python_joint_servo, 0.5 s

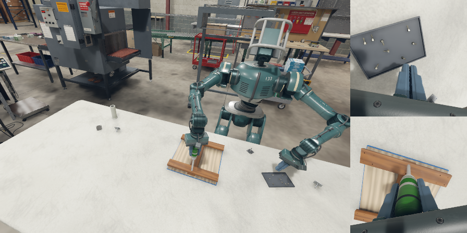R joints 86 23 -86 43 86 -89 -10, 632 -246 939, 1 1 -100, 50 -86 0, 31. L joints 57 53 -72 97 84 -70 34, 459 214 831, 2 -33 -94, -9 -94 32, 2. Torso joints 395. Base. Camera 1264 -148 1595, -78 -27 -56, -35 94 4
right.servo_j([1.501, 0.400, -1.495, 0.752, 1.494, -1.549, -0.175])
right.gripper.move(0.031)
left.servo_j([0.999, 0.931, -1.256, 1.700, 1.461, -1.225, 0.591])
left.gripper.move(0.002)
torso.move(0.395)
base.move(0.000, 0.000, 0.000)

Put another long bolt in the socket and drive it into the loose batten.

right.servo_j([1.491, 0.398, -1.496, 0.747, 1.491, -1.537, -0.179])
right.gripper.move(0.000)
left.servo_j([0.880, 0.951, -1.143, 1.727, 1.708, -1.040, 0.951])
left.gripper.move(0.000)
